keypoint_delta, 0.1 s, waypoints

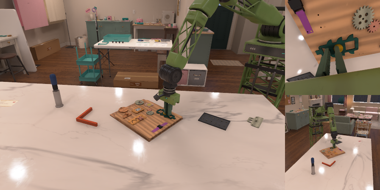R 143 570 876, 1 100 -1, -69 1 72, 15. Base. Camera 593, 0 45 89, 100 0 0

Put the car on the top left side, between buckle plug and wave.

R503483498499500503499499503 B500500500
